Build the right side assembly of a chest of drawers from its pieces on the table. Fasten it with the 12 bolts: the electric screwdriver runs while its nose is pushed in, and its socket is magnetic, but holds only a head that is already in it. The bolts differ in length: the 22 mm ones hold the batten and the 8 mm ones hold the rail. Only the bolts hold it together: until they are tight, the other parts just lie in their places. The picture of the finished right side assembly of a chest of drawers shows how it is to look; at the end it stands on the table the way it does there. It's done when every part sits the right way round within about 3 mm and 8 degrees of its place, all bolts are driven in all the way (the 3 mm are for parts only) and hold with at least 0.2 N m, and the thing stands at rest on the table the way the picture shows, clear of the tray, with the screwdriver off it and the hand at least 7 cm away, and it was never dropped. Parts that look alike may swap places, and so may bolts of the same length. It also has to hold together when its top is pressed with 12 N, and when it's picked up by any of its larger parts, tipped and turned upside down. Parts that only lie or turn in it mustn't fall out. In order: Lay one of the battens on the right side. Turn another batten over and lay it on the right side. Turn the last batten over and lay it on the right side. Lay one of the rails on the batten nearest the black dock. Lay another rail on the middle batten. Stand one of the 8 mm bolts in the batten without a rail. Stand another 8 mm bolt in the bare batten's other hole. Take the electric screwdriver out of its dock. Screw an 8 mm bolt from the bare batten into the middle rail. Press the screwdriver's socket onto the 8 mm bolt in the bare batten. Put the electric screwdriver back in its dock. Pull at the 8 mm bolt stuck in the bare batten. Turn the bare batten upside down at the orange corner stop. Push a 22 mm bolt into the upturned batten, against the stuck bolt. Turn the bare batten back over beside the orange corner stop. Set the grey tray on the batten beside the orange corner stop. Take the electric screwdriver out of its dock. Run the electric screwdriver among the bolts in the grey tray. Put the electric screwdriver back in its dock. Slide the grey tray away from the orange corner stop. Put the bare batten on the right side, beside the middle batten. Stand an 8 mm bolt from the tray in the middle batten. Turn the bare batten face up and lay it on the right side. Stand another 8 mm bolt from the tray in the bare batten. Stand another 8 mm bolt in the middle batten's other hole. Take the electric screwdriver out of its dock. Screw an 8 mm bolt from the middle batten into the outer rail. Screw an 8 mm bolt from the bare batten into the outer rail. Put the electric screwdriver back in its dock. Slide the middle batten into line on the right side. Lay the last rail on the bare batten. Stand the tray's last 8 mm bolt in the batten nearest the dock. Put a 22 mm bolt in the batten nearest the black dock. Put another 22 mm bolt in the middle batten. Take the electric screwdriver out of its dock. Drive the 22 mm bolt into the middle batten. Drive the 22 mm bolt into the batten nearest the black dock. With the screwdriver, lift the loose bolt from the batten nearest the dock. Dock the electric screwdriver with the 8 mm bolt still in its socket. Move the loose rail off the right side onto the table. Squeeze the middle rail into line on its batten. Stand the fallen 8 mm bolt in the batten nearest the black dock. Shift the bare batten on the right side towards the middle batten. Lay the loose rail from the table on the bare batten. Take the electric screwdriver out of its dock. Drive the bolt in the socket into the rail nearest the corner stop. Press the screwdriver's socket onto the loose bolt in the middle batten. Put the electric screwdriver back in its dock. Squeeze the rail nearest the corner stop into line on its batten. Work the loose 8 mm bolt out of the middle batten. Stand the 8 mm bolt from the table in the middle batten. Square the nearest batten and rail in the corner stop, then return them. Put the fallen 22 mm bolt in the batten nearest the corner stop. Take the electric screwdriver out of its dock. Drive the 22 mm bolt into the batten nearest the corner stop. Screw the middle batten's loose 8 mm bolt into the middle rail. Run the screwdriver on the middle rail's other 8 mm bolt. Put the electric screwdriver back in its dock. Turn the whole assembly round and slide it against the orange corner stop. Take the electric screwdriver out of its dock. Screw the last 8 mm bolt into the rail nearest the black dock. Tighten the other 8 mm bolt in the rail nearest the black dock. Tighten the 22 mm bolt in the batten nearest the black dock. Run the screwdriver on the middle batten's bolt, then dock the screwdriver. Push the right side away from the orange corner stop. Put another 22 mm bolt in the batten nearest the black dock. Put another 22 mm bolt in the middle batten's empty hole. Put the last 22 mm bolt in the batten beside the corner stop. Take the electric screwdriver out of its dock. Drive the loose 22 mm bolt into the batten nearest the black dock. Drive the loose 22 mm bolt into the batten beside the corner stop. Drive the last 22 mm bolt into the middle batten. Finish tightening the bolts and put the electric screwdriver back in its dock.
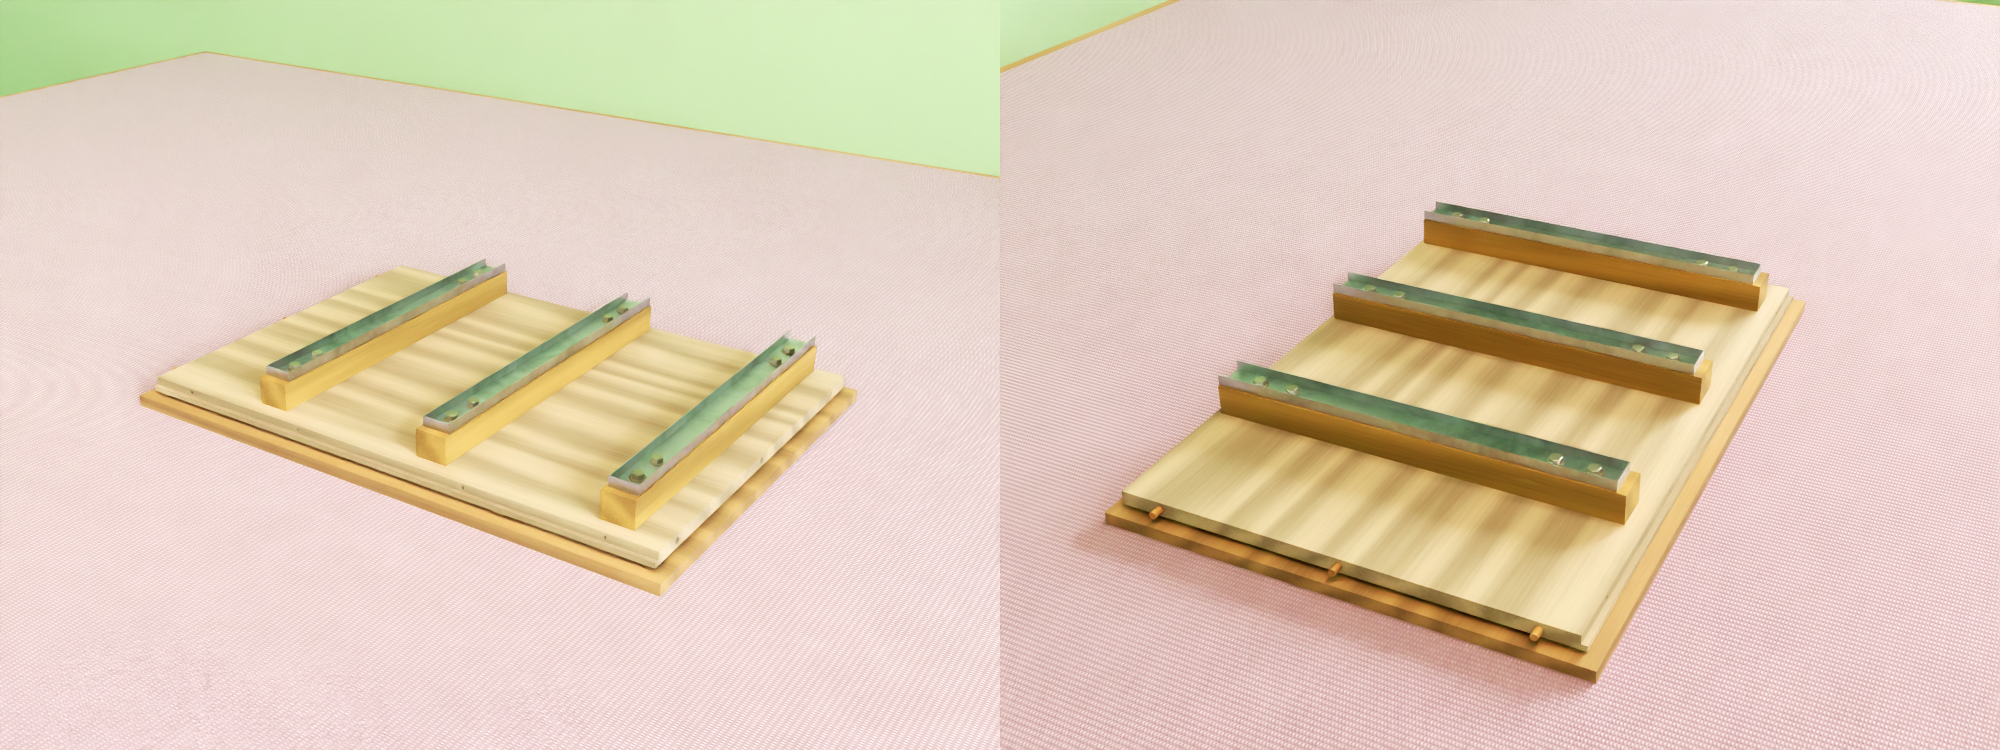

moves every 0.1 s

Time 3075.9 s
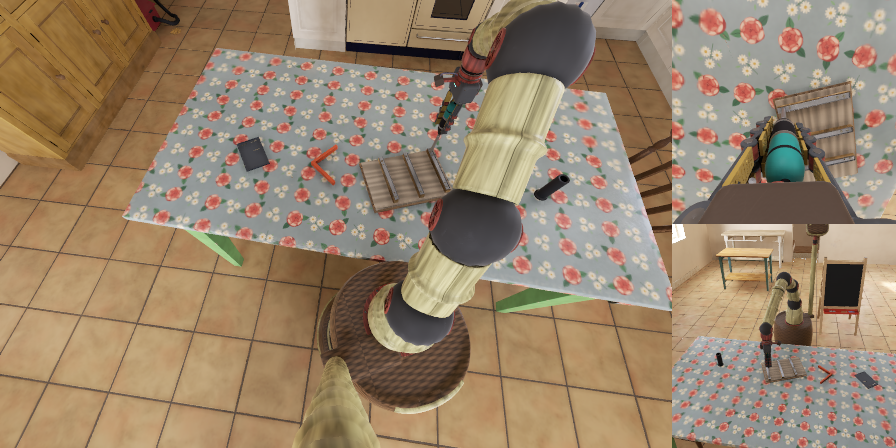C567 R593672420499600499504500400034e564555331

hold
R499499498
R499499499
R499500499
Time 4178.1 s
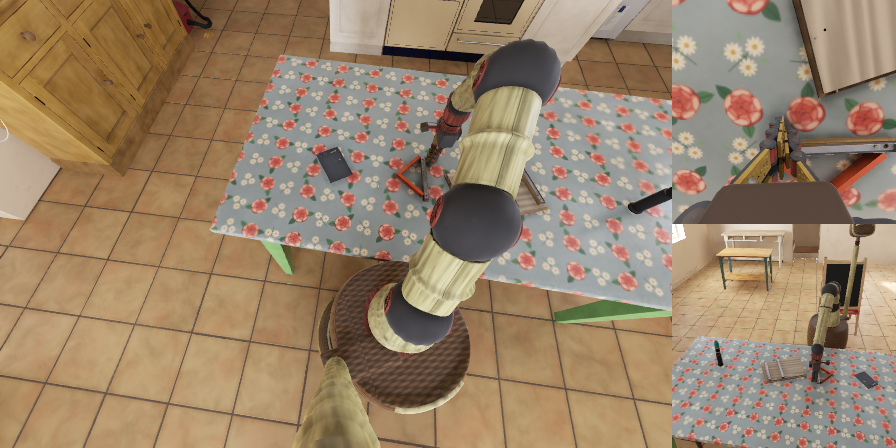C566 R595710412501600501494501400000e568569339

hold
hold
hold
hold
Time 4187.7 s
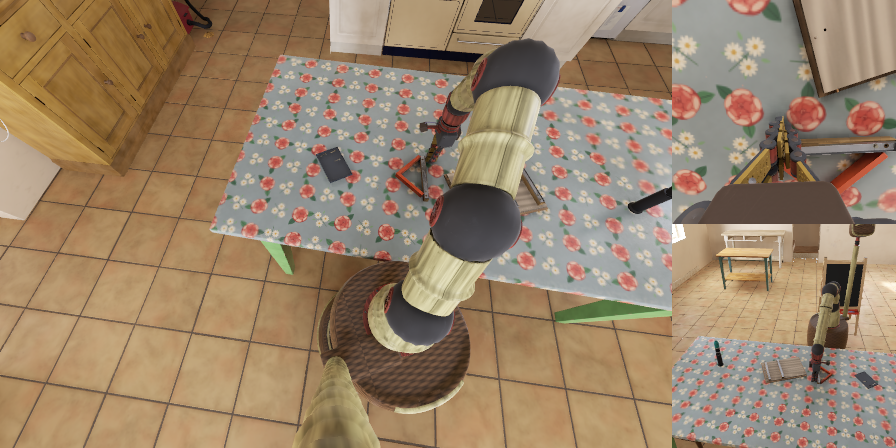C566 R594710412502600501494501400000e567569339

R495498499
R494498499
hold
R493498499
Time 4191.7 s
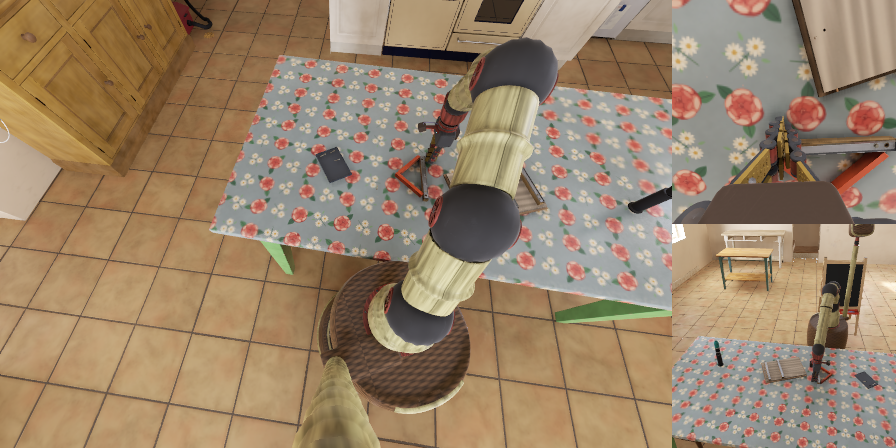C566 R593710412503600501494501400000e565569339

hold
hold
R490498499
R489498499
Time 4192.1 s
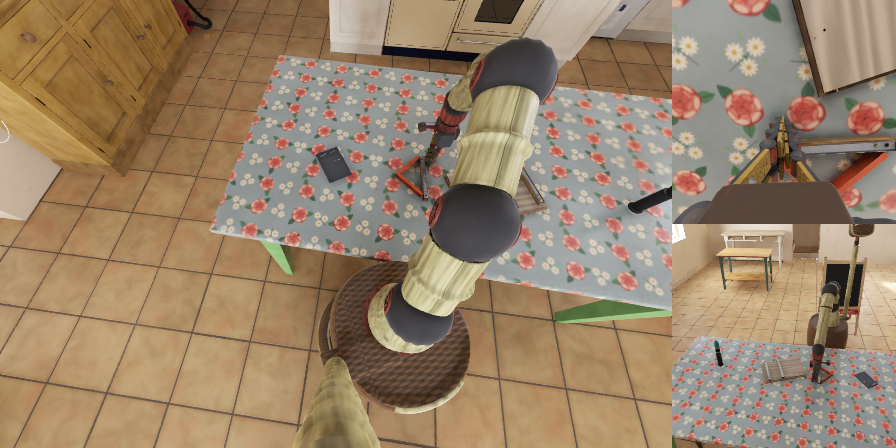C566 R593710412503600501494501400000e565569339

hold
R488498499
hold
R488498500
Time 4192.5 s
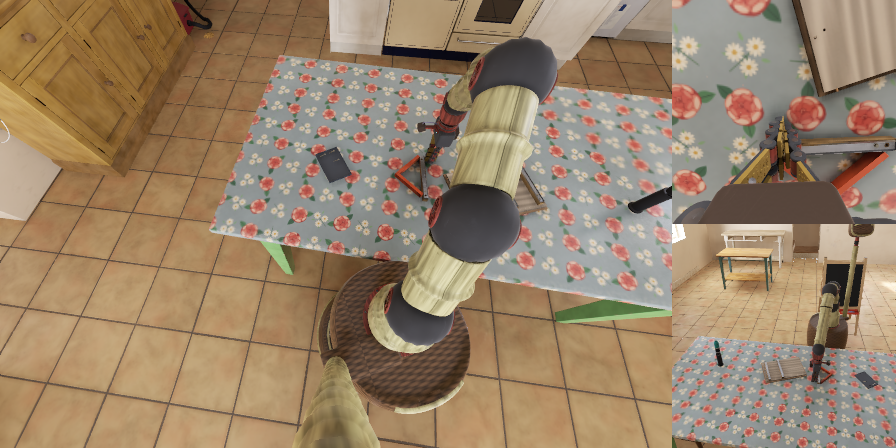C566 R592710412503600501494501400000e564569339

R487498500
hold
R486499500
hold
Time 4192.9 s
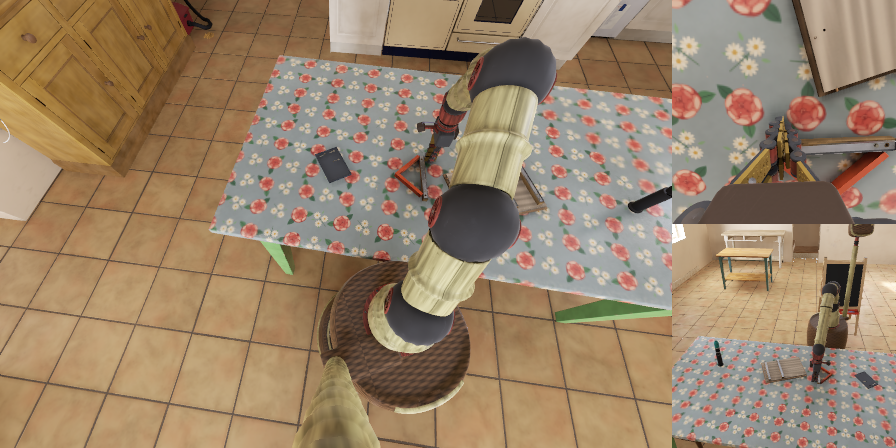C566 R592710412504600501494501400000e564569339

hold
hold
hold
hold
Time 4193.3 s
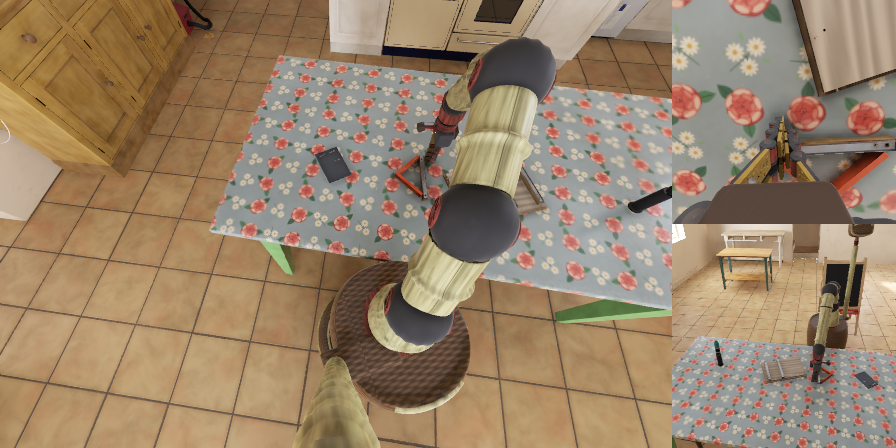C566 R592710412504600501494501400000e563569339

hold
hold
hold
hold
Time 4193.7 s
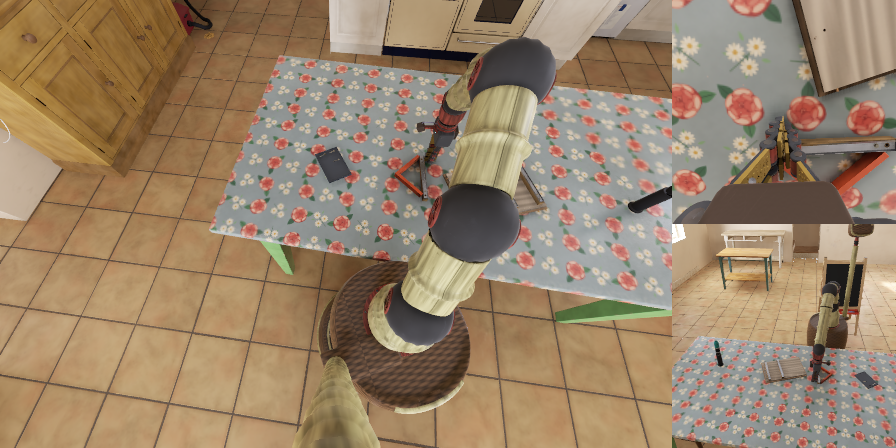C566 R592710412504600501494501400000e563569339

hold
hold
hold
hold
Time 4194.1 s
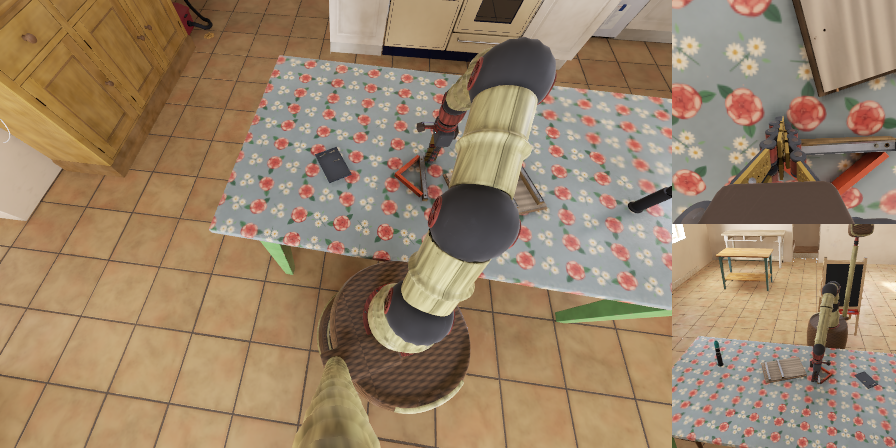C566 R592710412504600501494501400000e563569339

hold
hold
hold
hold
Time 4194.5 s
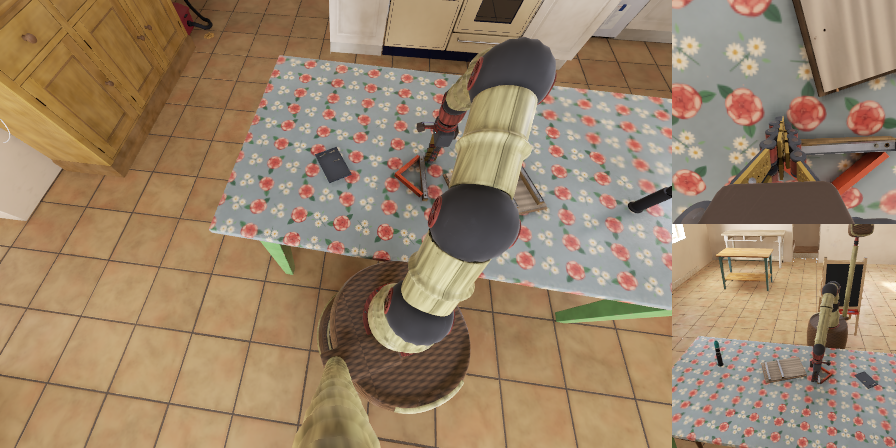C566 R592710412504600501494501400000e563569339

hold
hold
hold
hold
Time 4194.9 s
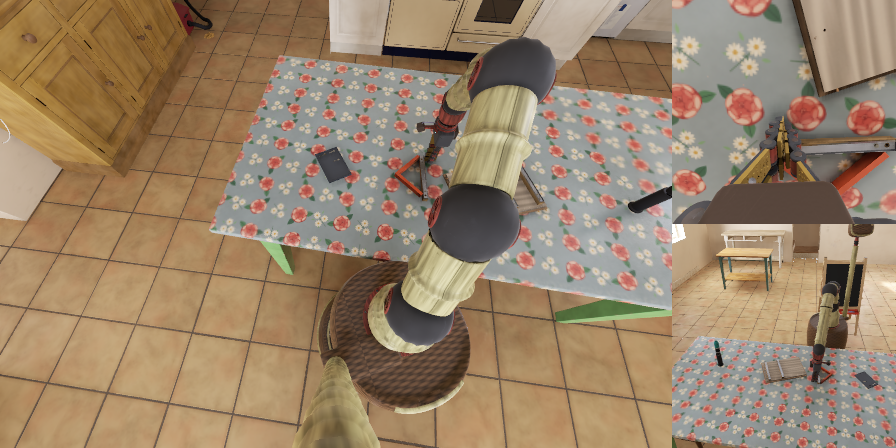C566 R592710412504600501494501400000e563569339

hold
hold
hold
hold
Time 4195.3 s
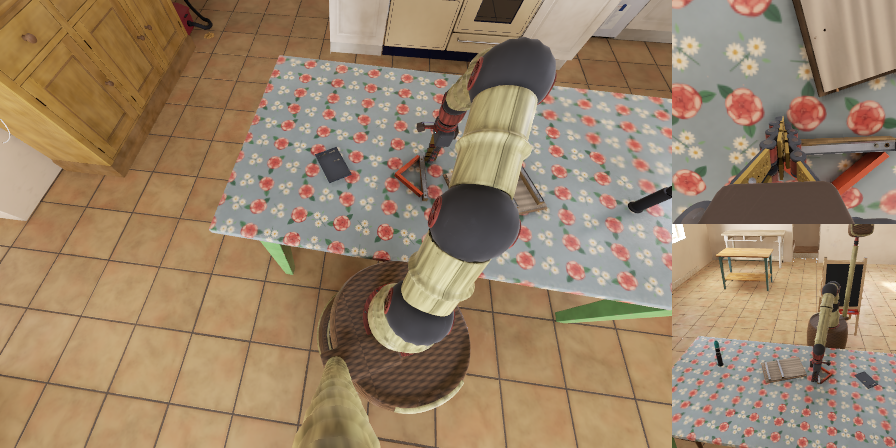C566 R592710412504600501494501400000e563569339

hold
hold
hold
hold
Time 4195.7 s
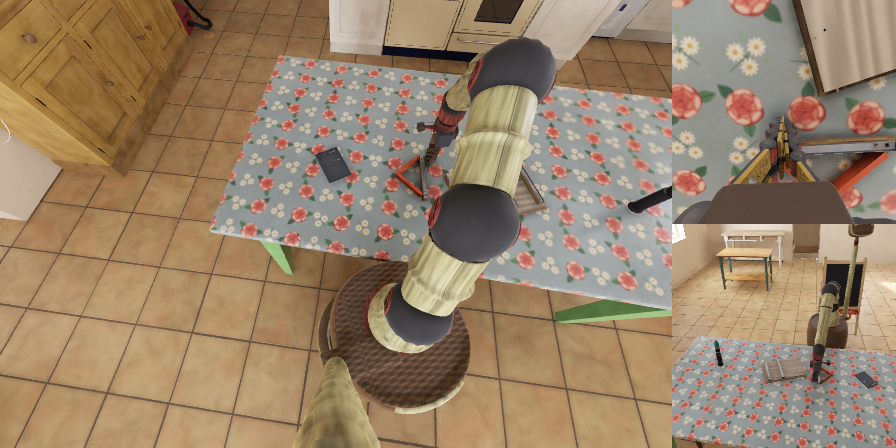C566 R592710412504600501494501400000e563569339

hold
hold
hold
hold
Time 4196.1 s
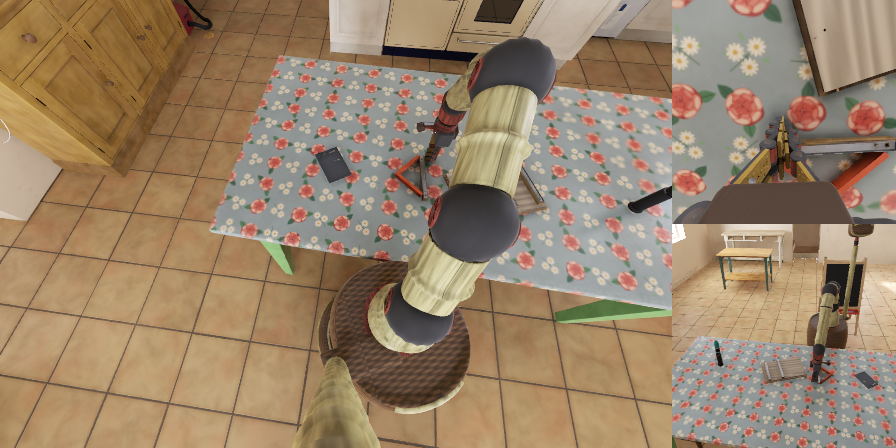C566 R592710412504600501494501400000e563569339

hold
R485498500
R484498500
hold
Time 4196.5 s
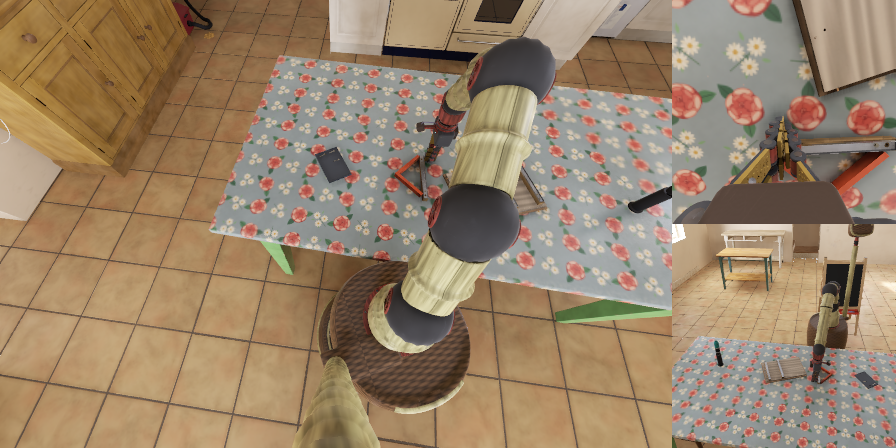C566 R592710412504600501494501400000e563569339

hold
hold
hold
hold
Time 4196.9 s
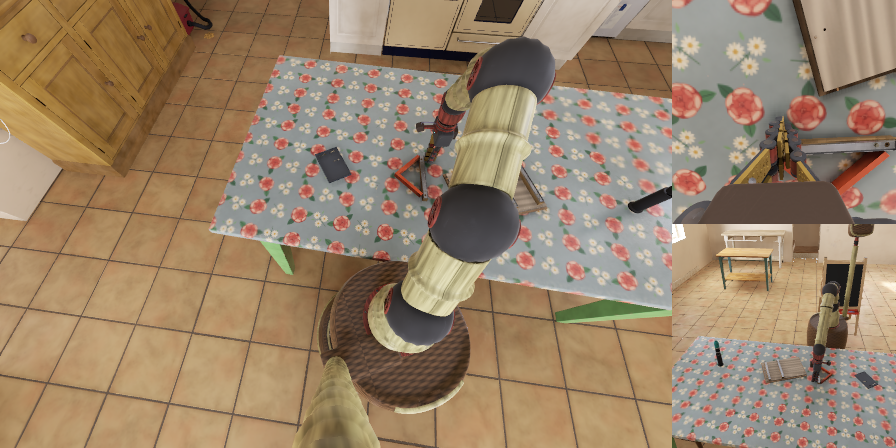C566 R591710412504600501494501400000e563569339

hold
hold
hold
hold
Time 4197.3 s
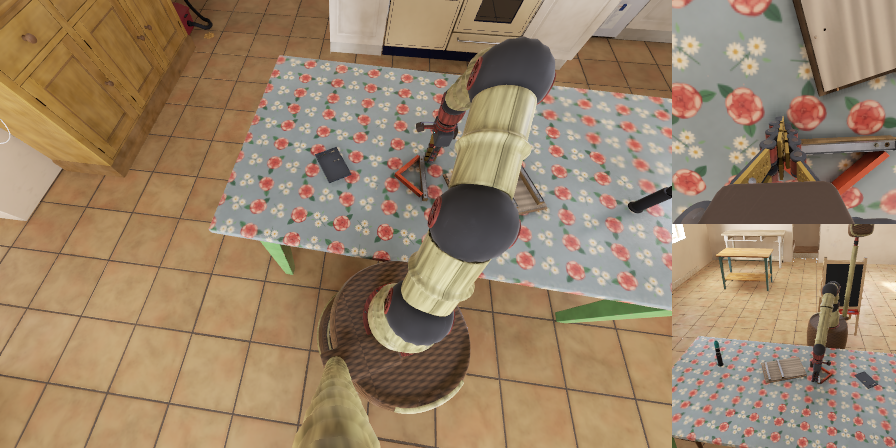C566 R591710412504600501494501400000e563569339

hold
hold
hold
hold
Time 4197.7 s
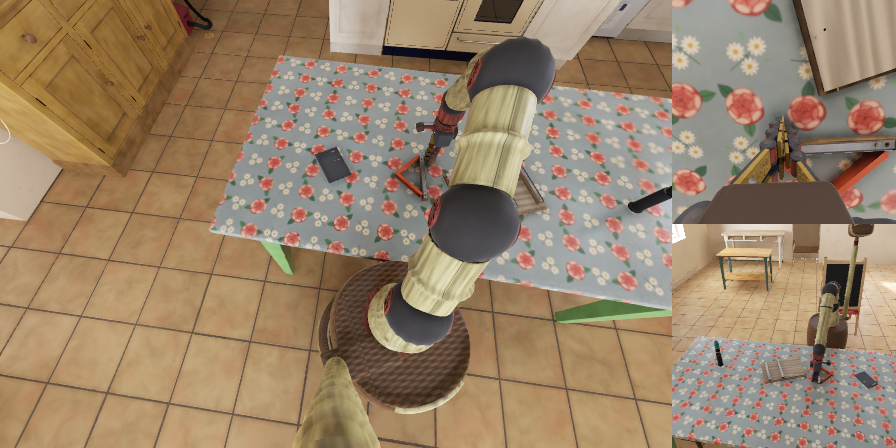C566 R591710412504600501494501400000e563569339

hold
hold
hold
hold
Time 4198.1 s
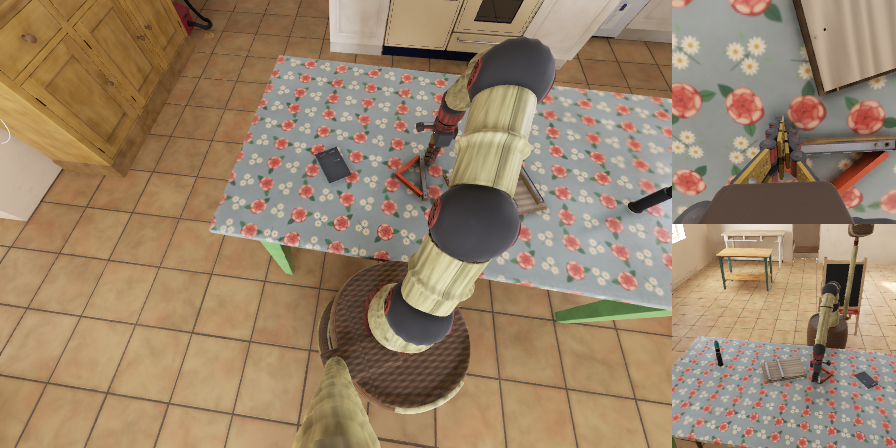C566 R591710412504600501494501400000e563569339

hold
hold
hold
hold
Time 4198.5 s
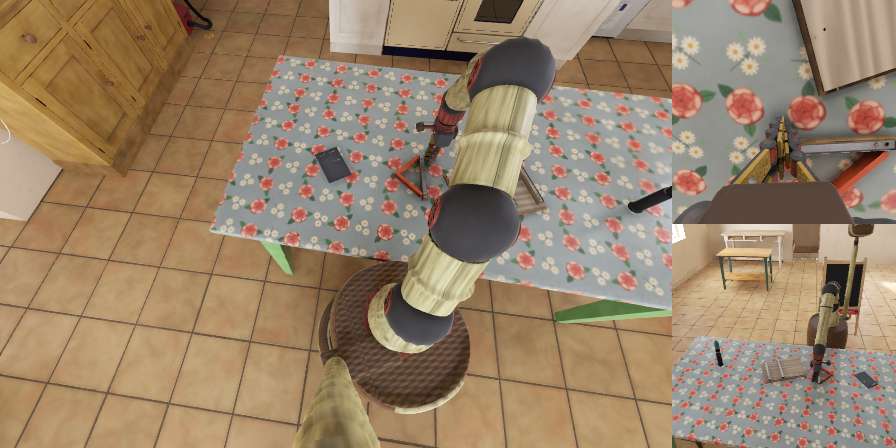C566 R591710412504600501494501400000e563569339

hold
hold
hold
hold
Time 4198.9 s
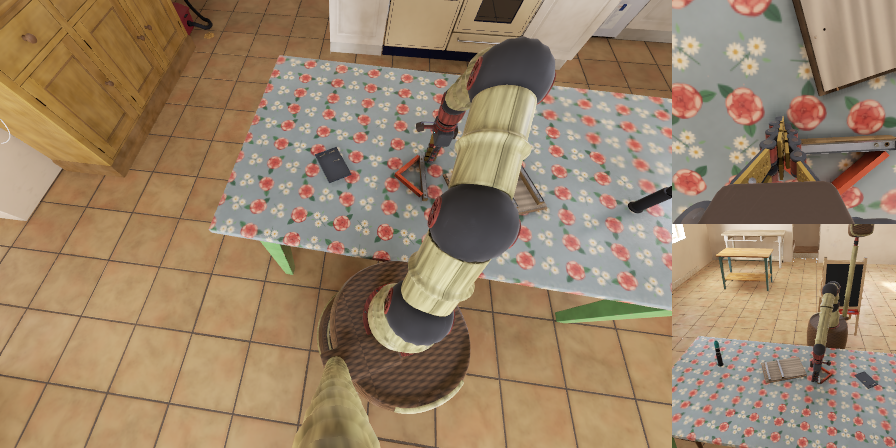C566 R591710412504600501494501400000e563569339

hold
hold
hold
hold
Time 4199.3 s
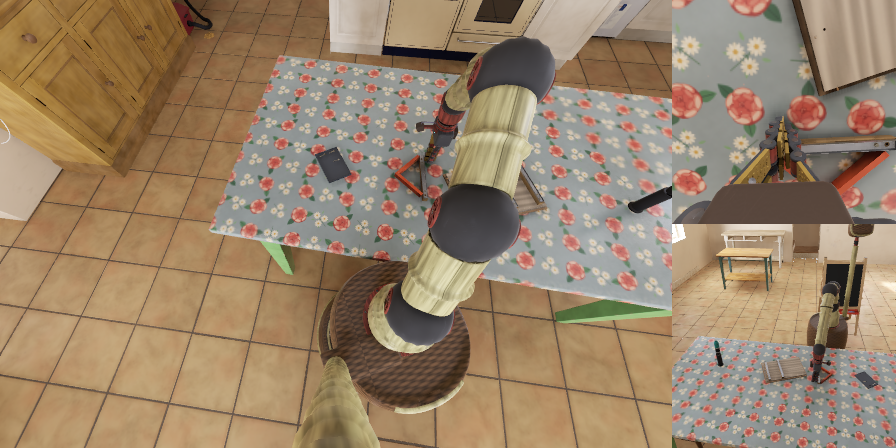C566 R591710412504600501494501400000e563569339

hold
hold
hold
hold
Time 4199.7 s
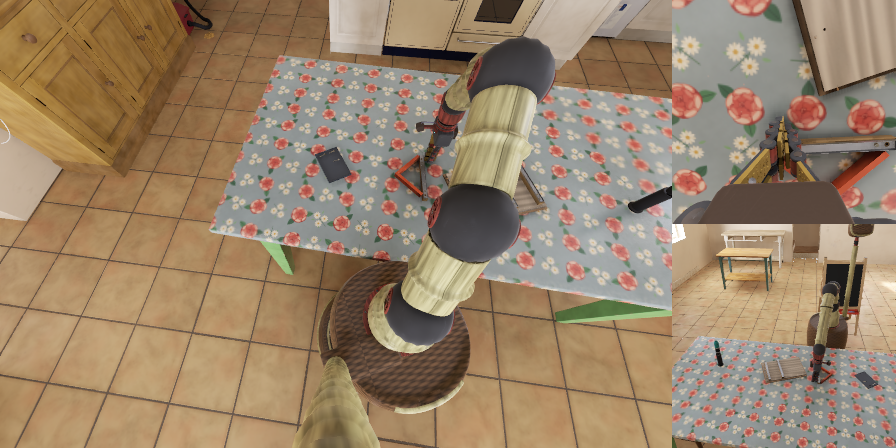C566 R591710412504600501494501400000e563569339

hold
R484499499
hold
R483499499
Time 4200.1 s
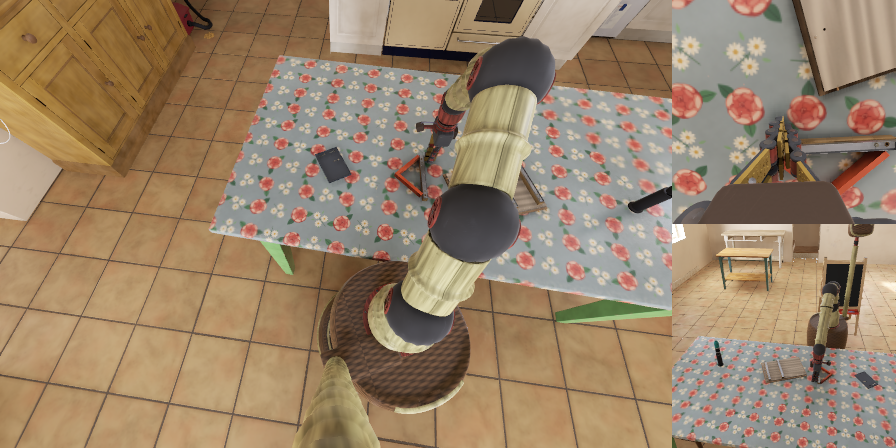C566 R591710412504600501493501400000e563569339

R482499499
hold
R481500499
hold
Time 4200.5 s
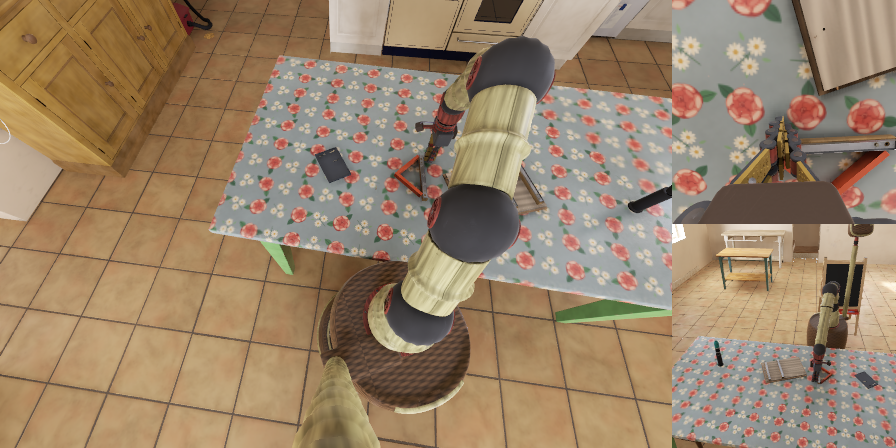C566 R591710412505600501493501400000e562569339

hold
hold
hold
hold
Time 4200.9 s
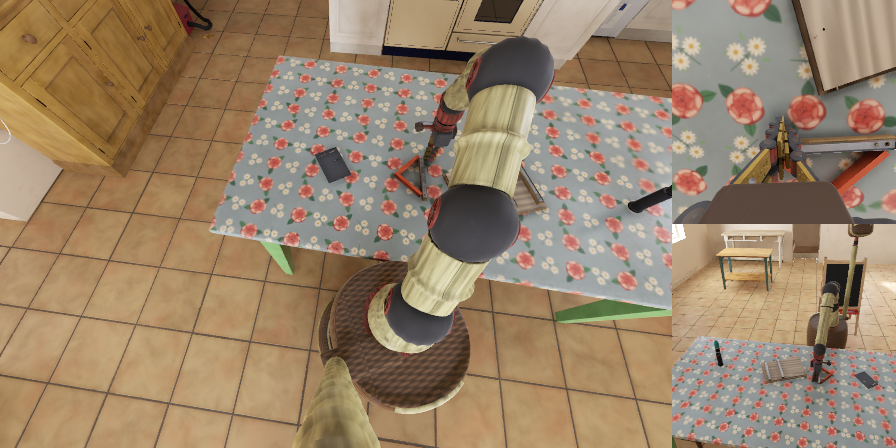C566 R591710412505600501493501400000e562569339

hold
hold
hold
hold
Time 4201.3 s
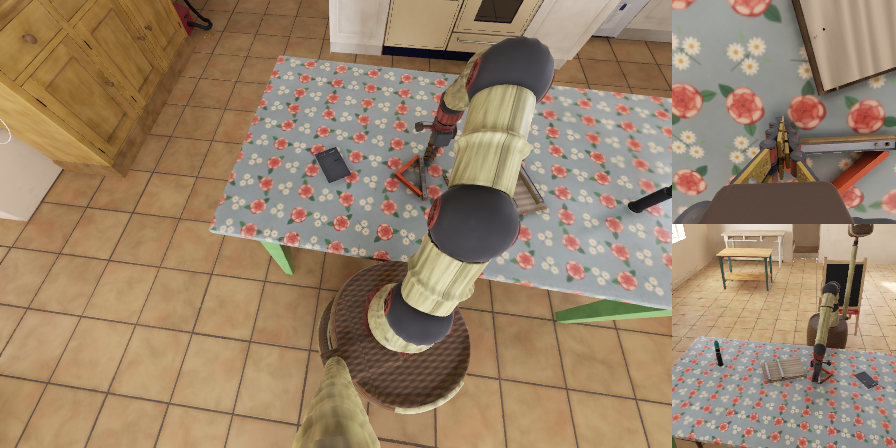C566 R591710412505600501493501400000e562569339

hold
hold
hold
hold
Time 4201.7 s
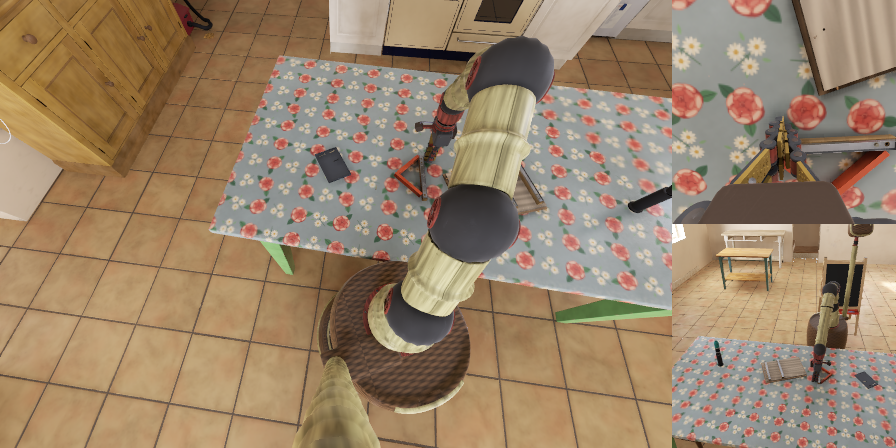C566 R591710412505600501493501400000e562569339

hold
hold
hold
hold
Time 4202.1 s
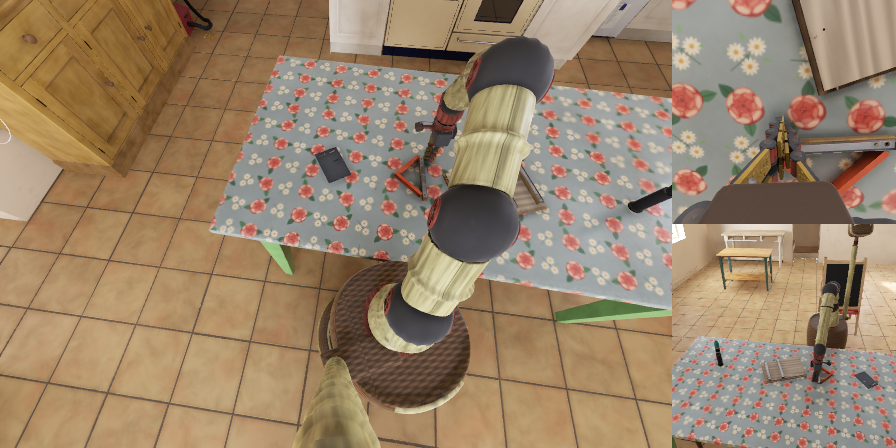C566 R591710412505600501493501400000e562569339

hold
hold
hold
hold
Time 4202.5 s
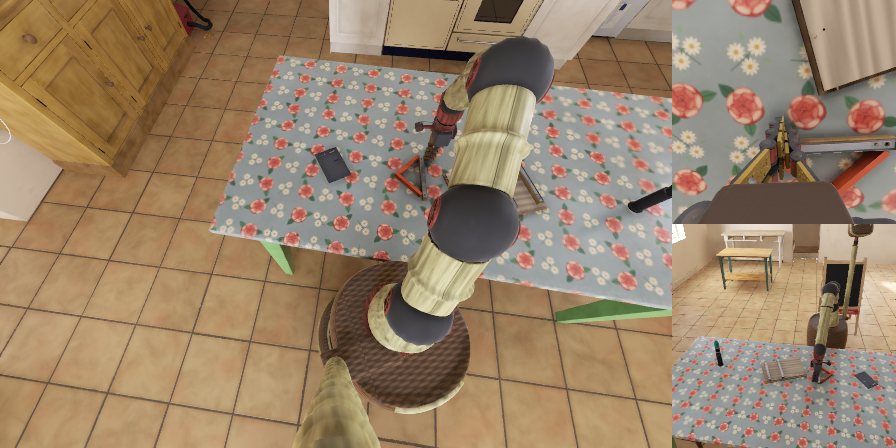C566 R591710412505600501493501400000e562569339

hold
hold
hold
hold
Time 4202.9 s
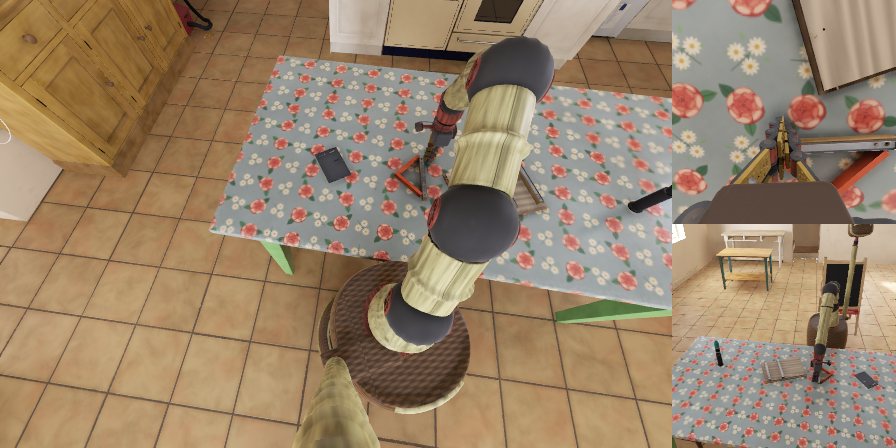C566 R591710413505600501493501400000e562569339

hold
hold
hold
hold
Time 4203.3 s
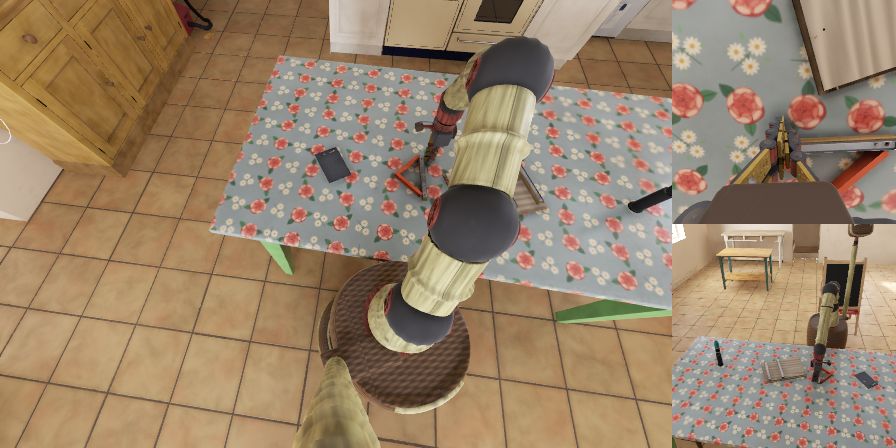C566 R591710413505600501493501400000e562569339

hold
hold
hold
hold
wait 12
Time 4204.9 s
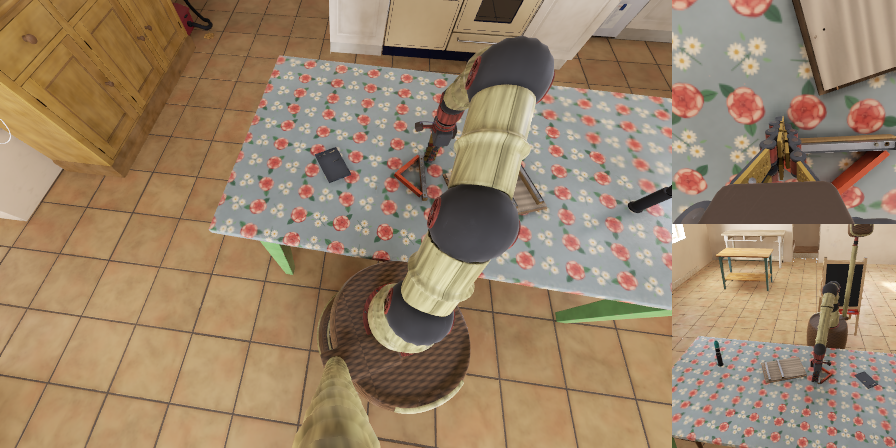C566 R591710413505600501493501400000e562569339

hold
hold
hold
hold
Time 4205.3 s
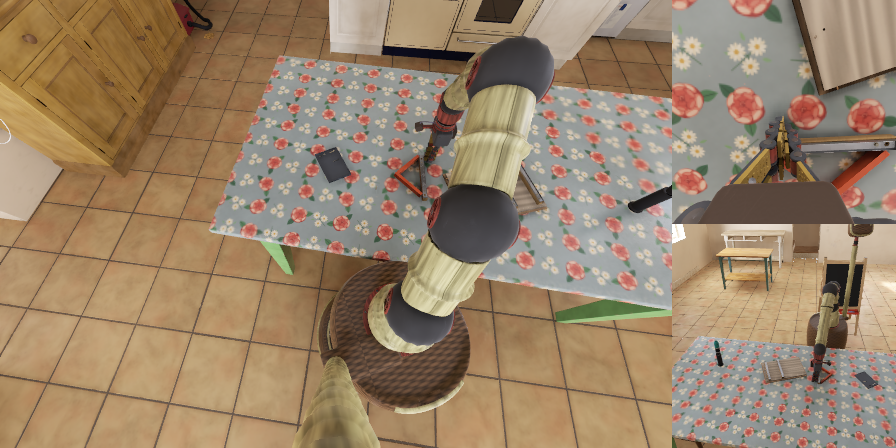C566 R591710413505600501493502400000e562569339

hold
hold
hold
hold
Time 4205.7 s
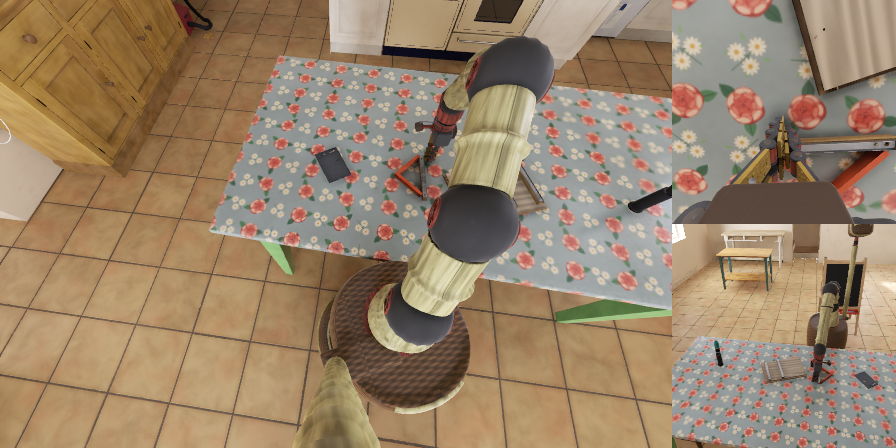C566 R591710413505600501493502400000e562569339

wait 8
R482501499
hold
R483500499
R484500499
R486500498
R487500498
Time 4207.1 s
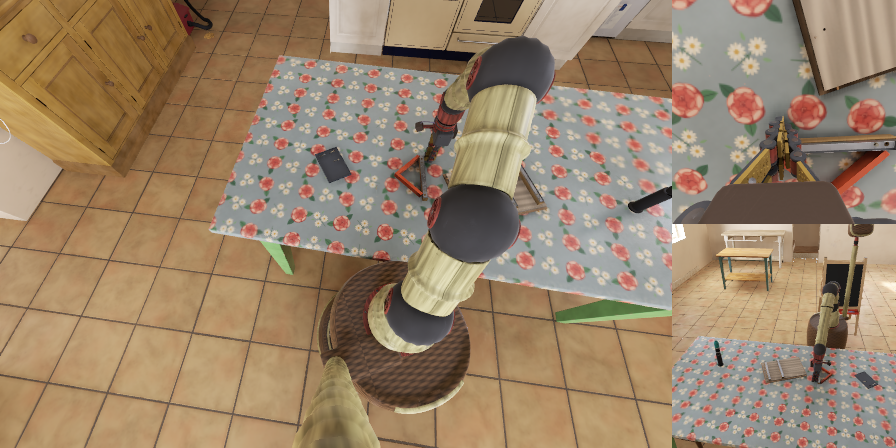C566 R591710413505600501493501400000e562569339

R488500498
R489500498
R490500498
R491500499
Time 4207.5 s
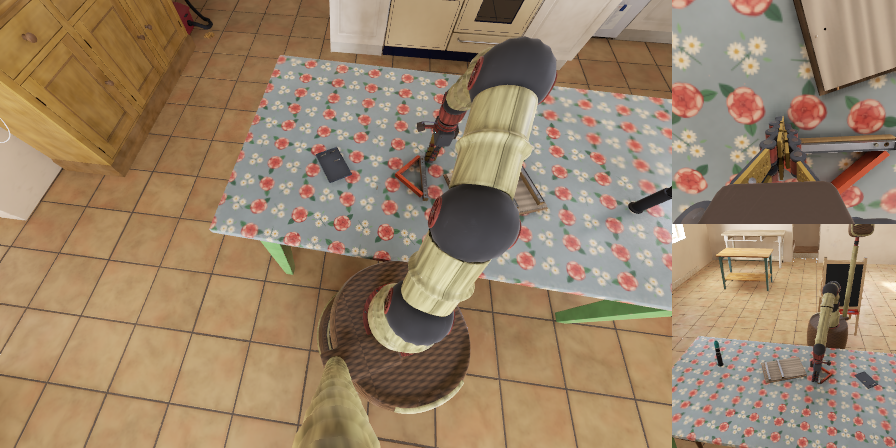C566 R592710412504600501493501400000e564569339

R492500499
R494500498
R495500498
R496500498
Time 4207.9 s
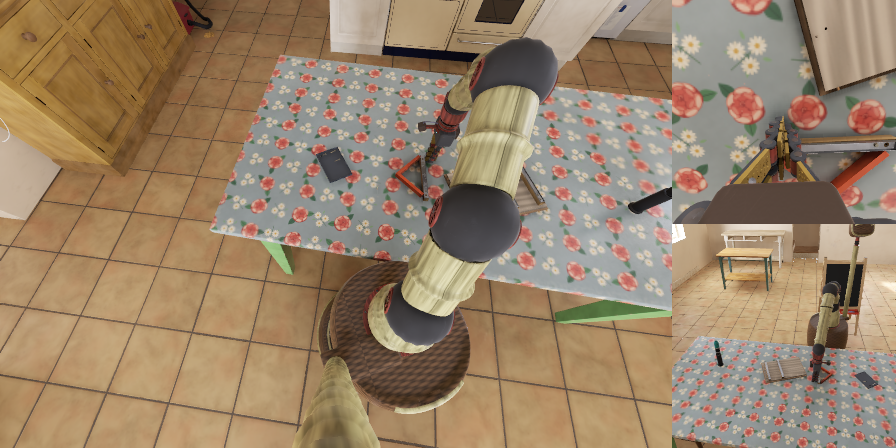C566 R593710412503600501494501400000e566569339

R497500498
R498499497
R500499497
R501499497
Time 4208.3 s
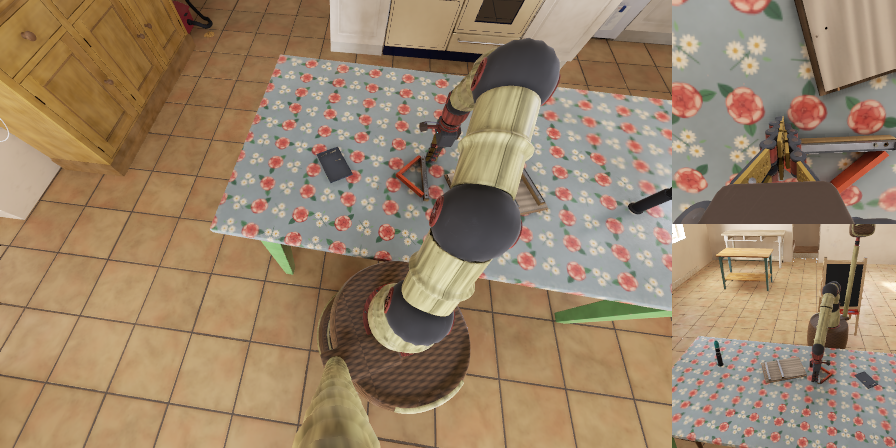C566 R594710412502600501494501400000e567569339

hold
R502498499
R503498499
hold
